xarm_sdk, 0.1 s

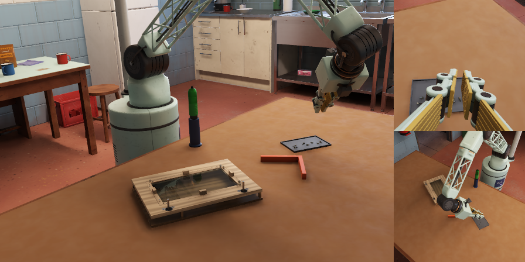R 519 -508 150, 16 69 -70, 98 -19 3, 10. Base. Camera -255 -1655 574, 26 90 -35, 95 -30 -5
arm.set_servo_cartesian([519.0, -508.2, 150.3, 177.6, -45.3, 80.7])
arm.set_gripper_position(48)
base.move(0.0, 0.0, 0.0)

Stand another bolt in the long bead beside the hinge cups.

arm.set_servo_cartesian([519.8, -508.9, 124.4, 177.4, -55.6, 80.3])
base.move(0.1, 0.1, 0.0)
